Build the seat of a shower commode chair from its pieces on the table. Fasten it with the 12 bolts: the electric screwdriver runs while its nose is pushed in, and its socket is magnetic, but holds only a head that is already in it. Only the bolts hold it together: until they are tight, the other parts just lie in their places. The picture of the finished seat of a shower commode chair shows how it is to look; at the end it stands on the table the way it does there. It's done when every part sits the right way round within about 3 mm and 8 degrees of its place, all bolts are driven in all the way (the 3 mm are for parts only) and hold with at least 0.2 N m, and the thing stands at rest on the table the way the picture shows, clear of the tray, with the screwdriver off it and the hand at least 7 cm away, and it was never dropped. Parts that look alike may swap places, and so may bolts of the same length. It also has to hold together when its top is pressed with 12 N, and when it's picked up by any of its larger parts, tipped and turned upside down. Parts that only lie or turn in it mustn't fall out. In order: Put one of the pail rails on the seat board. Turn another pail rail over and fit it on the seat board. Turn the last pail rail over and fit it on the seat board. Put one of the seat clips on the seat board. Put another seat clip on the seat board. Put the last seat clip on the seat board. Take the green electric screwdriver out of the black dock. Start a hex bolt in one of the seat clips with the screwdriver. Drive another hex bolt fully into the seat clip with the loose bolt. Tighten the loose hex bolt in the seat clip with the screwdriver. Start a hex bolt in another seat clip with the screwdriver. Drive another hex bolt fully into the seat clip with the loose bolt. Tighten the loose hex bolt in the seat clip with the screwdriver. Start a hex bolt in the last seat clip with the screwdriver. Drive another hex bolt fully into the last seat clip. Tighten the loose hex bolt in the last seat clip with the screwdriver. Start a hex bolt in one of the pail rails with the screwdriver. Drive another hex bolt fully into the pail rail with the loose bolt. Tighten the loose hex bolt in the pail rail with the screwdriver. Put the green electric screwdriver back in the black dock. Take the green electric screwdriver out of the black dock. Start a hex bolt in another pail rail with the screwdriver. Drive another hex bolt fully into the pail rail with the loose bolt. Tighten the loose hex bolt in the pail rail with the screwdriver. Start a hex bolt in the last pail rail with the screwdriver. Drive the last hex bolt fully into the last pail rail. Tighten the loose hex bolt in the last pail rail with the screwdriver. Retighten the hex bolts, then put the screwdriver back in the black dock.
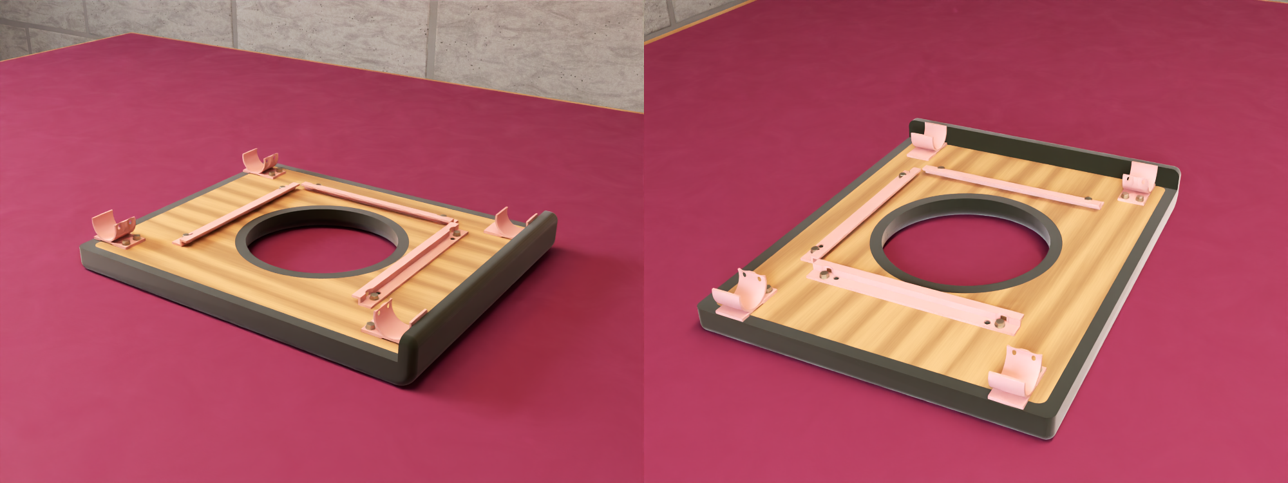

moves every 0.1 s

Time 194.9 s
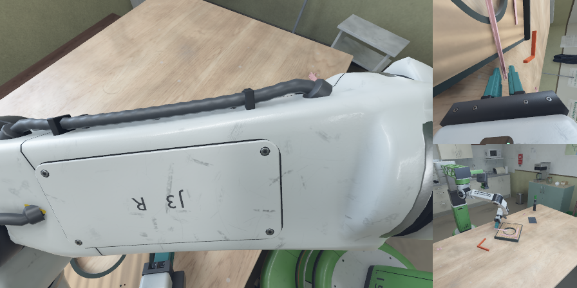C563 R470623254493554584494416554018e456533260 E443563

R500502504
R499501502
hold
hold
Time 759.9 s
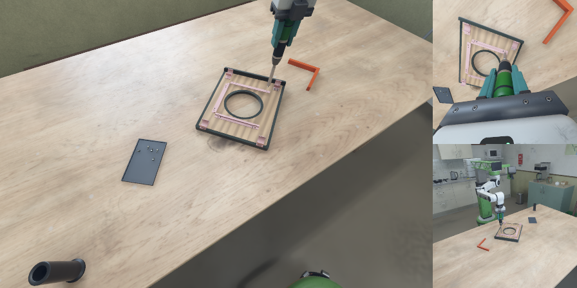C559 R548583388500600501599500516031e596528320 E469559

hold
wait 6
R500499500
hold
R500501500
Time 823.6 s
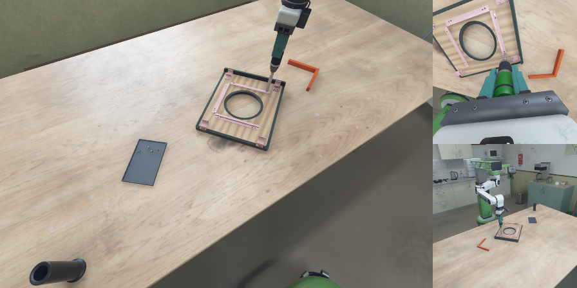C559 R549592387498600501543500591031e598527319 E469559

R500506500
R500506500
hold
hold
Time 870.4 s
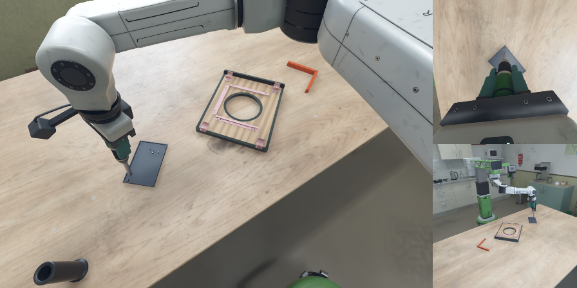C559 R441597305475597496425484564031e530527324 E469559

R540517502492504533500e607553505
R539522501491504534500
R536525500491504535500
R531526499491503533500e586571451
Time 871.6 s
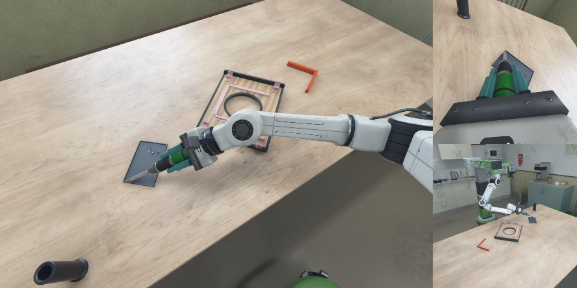C559 R462616305416552486457451576031e592578298 E469559

R496500498
R495500498
R496500497498500500500
R496500497495501499500
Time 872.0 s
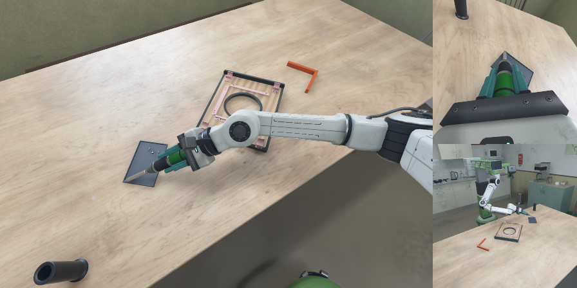C559 R460616305415552487459452577031e591578299 E469559

R497500497489505498500
R497500497482510497500
R498500497474515496500
R498500497470517495500
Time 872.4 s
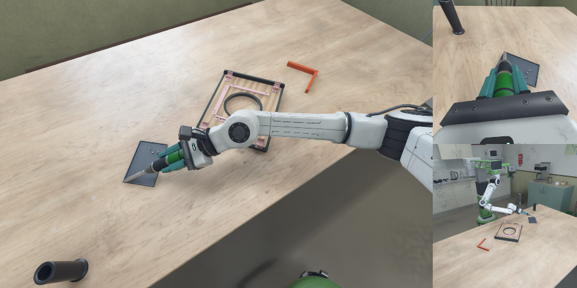C559 R460616305415551487473478594031e591577300 E469559

R499500498468518495500
R499500498467519494500
R499500498466519494500
R499501497467519494500
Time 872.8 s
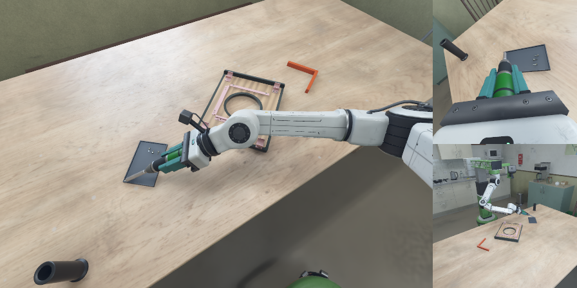C559 R460616305415551487501525597031e591575301 E469559

R499501497467519495500
R499500497466519494500
R498500498466519494500
R498500498467519494500e497499502
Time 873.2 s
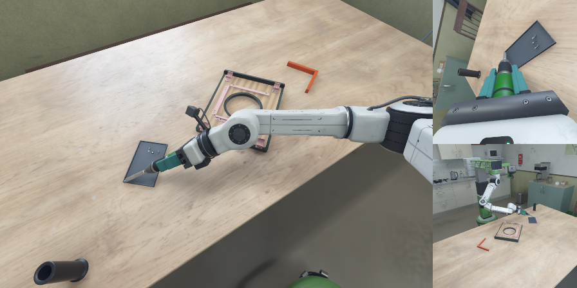C559 R460616304415551488529565570031e591573303 E469559

R499501498467519494500
R499500498467519494500
R498500499467519494500
R498499499468518494500
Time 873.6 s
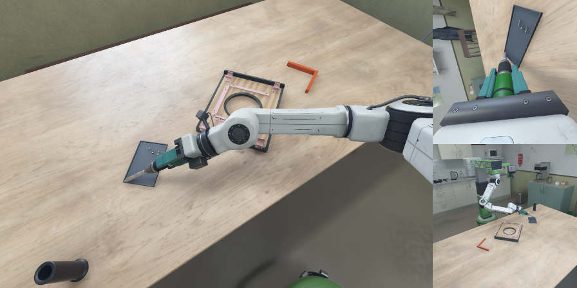C559 R460616304415552488549584523031e590573303 E469559

R498499499470517495500
R498498498474515496500
R498498498482510497500
R498498498489506498500
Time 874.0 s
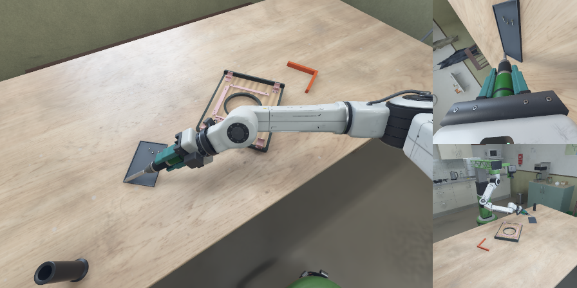C559 R460616304416553488554583486031e590571304 E469559

R500496499
R501491499498500497500
R497482497501499490500
R488475494502499482500
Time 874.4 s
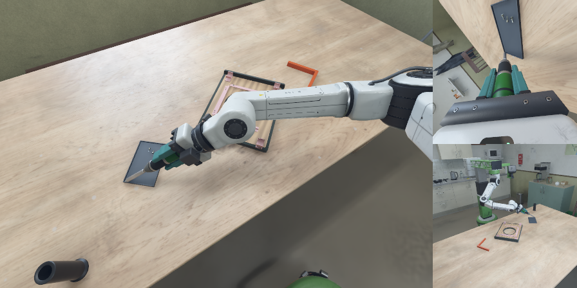C559 R459611303422561488563576484031e587563310 E469559

R477471491504500475500
R469470490505500470500
R463471490506500467500
R460474491506500465500
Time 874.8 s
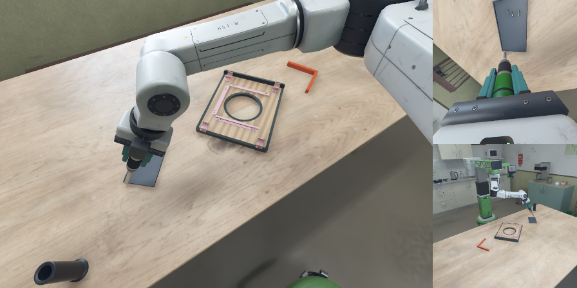C559 R446600300458590493590542489031e554534326 E469559

R458478490506501467500
R460483489505501469500
R469490490504500477500
R479496493503500485500
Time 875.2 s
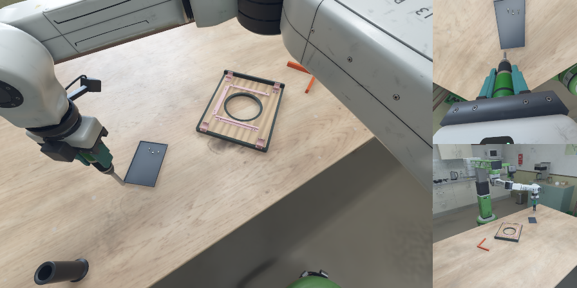C559 R431594295497600500599503490031e513520318 E469559

R491500498502500493500
R497499499
hold
hold
hold
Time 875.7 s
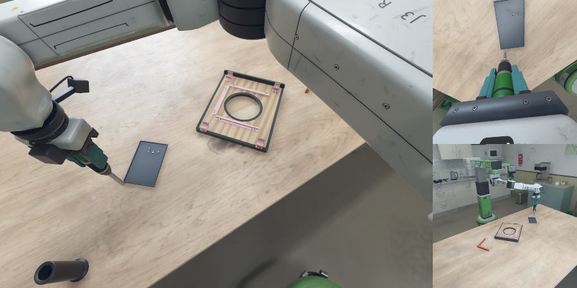C559 R429594295500600501600500490031e507520315 E469559

hold
hold
hold
hold
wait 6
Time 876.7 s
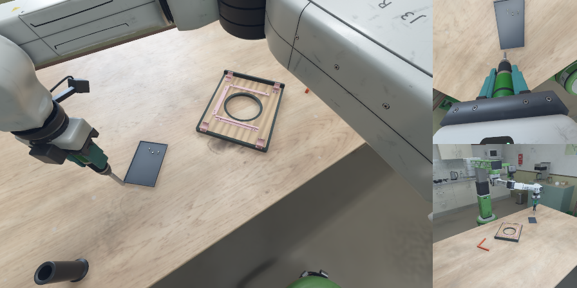C559 R429594295500600501600500490031e507520315 E469559

hold
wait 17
R500496499
R500492499
R500485499
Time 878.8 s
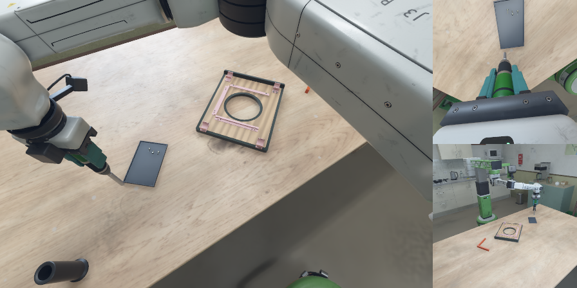C559 R429592295500600501600500490031e507519315 E469559

R500477500
R503475505
R510479514500499500500
R518486525500498500500
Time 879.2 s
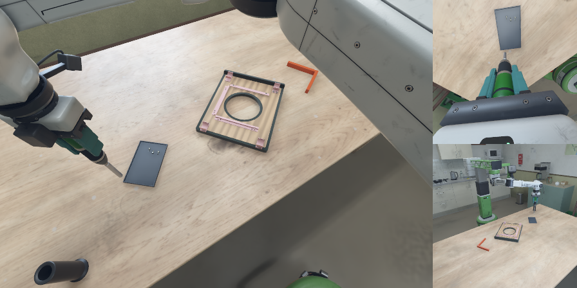C559 R432583299500600501600500491031e510514316 E469559

R526492533500496500500
R532497539500496500500
R535498543500496500500
R536498545500496500500
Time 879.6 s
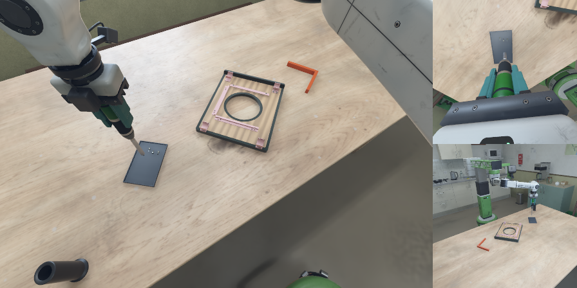C559 R446582316500600501600500497031e525513322 E469559

R536498545500496500500
R536498546500496499500
R536498546500496499500
R536499545500496500500
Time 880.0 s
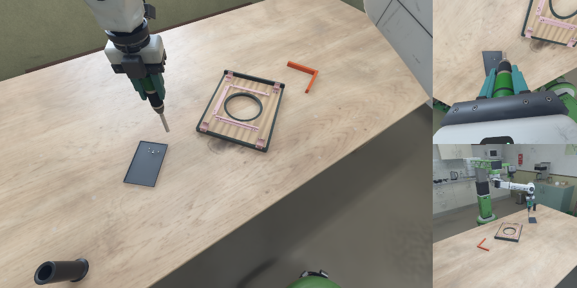C559 R461582335500600500600500503031e540513325 E469559

R536500544500496500500
R535500543500495500500
R535500543500496500500
R535500543500496500500
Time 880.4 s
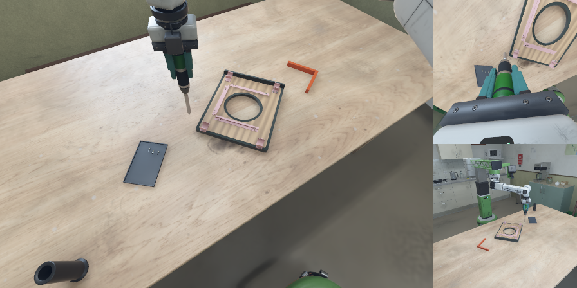C559 R476582354500600500600500509031e552515326 E469559

R534499544501496500500
R534499544501496500500
R536500545500496500500
R537500546500496500500
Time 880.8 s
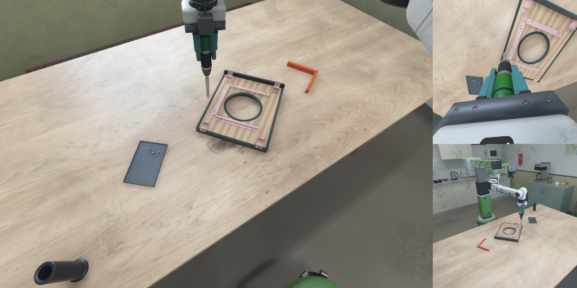C559 R491583373500600499599501516031e558517326 E469559

R537499546501496500500
R534499542501496500500
R528500536501496500500
R518505525
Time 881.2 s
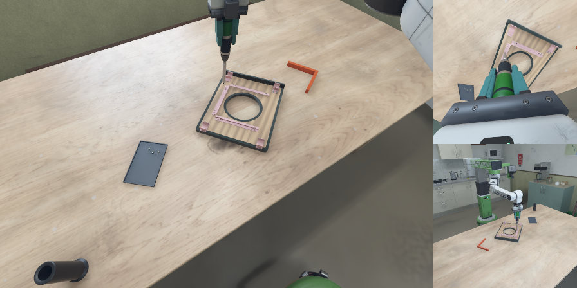C559 R504583390499600500598501521031e558519326 E469559

R510512514
R504513506500499499500
R501506502
R499500500500500500500
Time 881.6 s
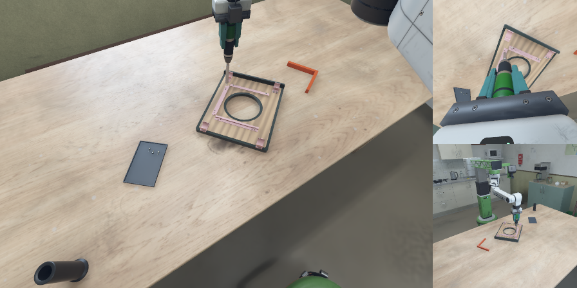C559 R506588392500600500597500522031e556523327 E469559

hold
hold
hold
hold
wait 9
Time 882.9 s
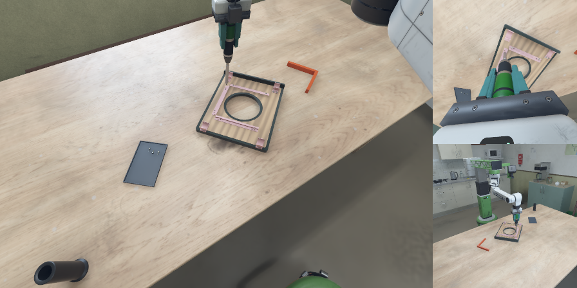C559 R506588392500600500598500522031e556523327 E469559

hold
hold
hold
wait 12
R500499500
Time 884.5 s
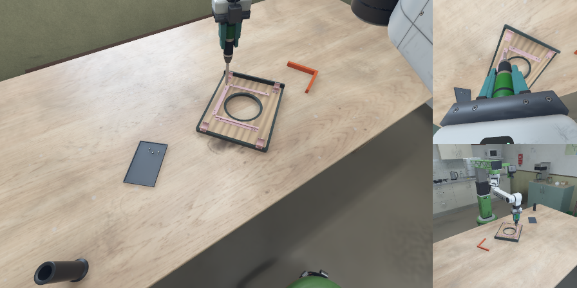C559 R506588392500600500598500522031e556523327 E469559

R500500501
R499502501
R499504501
R499504500
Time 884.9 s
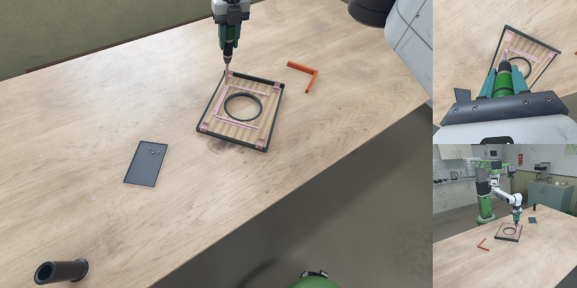C559 R506589393500600500598500522031e555523327 E469559

R500503500
R499503500
R500504500
R500504499
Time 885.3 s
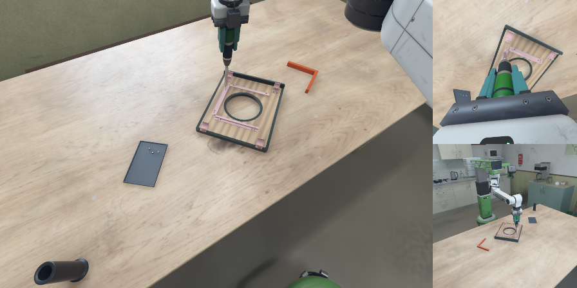C559 R505591393500600500598500522031e554525327 E469559

R500504500
R500504500
R500504500
R500504500
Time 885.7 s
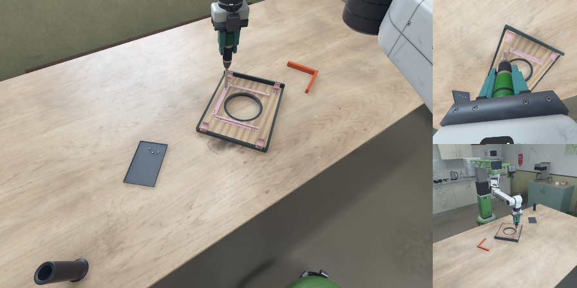C559 R505593393500600500598500522031e554526327 E469559

R500503500
R500499500
hold
hold
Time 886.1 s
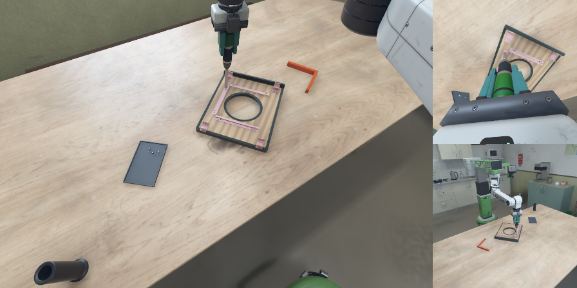C559 R505594393500600500598500522031e554526327 E469559

R500499499
hold
hold
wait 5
R500499500
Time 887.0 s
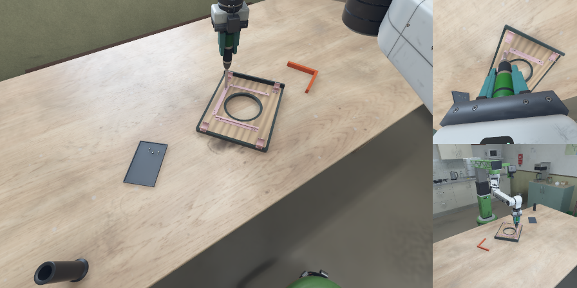C559 R505594393500600500598500522031e554526327 E469559

R500500502
R499501501
R498501497
R500500497
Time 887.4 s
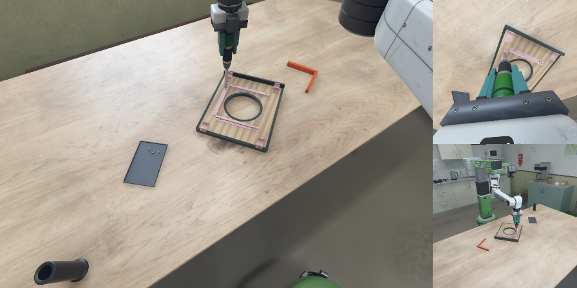C559 R505594393500600500598500522031e553526327 E469559

R503500499
R502500501
R498500501
R497500499
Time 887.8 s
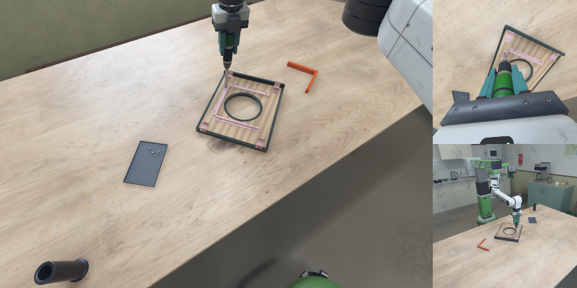C559 R505594393500600500598500522031e554526327 E469559

R500500497
R503501497
R502501499
R500503500
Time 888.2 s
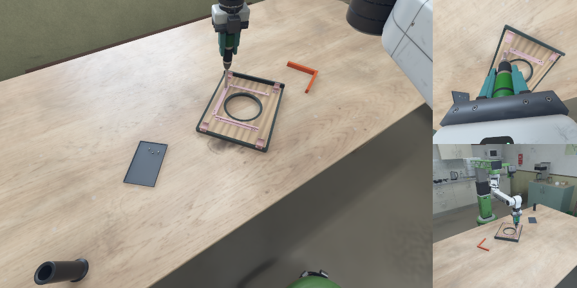C559 R506594393499600501598501522031e556526327 E469559

R499504500
R500505500
R500505500
hold
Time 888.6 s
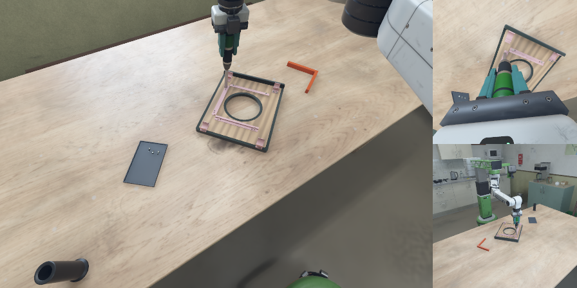C559 R506595393499600500598501522031e554527327 E469559

hold
hold
hold
hold
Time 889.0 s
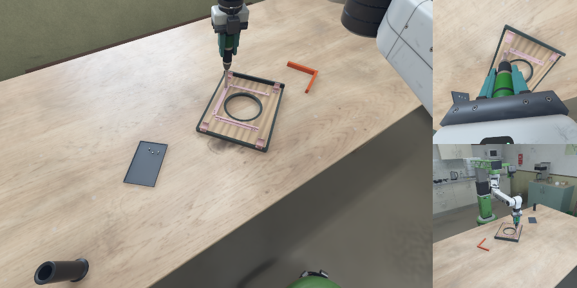C559 R505595393500600500598500522031e554527327 E469559

hold
hold
hold
hold
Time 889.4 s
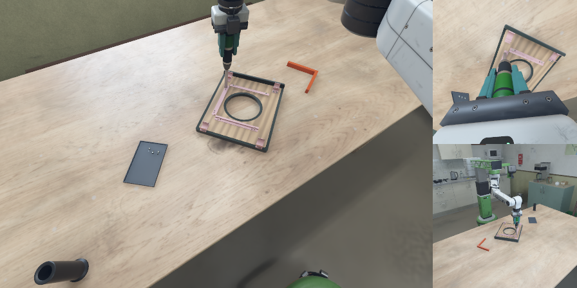C559 R505595393500600500598500522031e554527327 E469559

hold
hold
hold
hold
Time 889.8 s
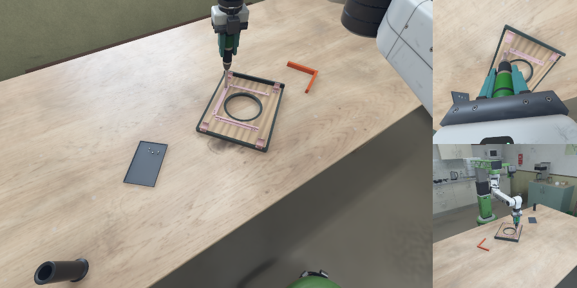C559 R505595393500600500598500522031e554527327 E469559

hold
R500502500
R500501500
R500499500
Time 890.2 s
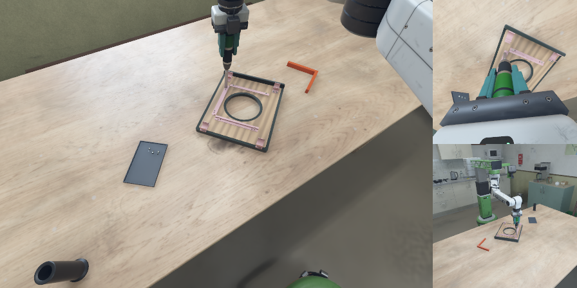C559 R505595393500600500598500522031e554527327 E469559

R500498500
hold
R500499500
hold
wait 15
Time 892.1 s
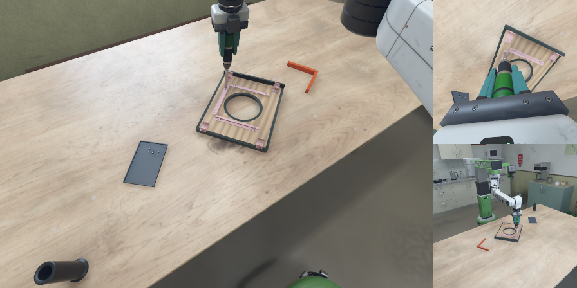C559 R505594393500600500598500522031e554527327 E469559

R499499499
R497500498501500498500
R492500496503500494500
R485501492506500489500
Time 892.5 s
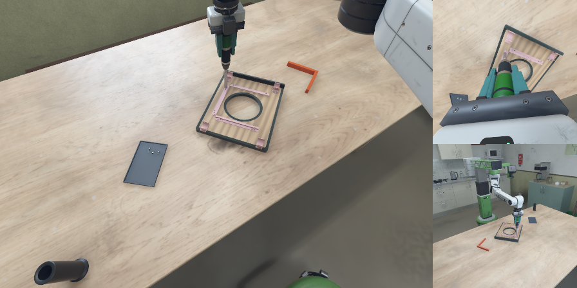C559 R503595392506600503597493522031e552526327 E469559

R479503489508500484500
R474506488509500480500
R473508488509500479500
R476509489509500482500
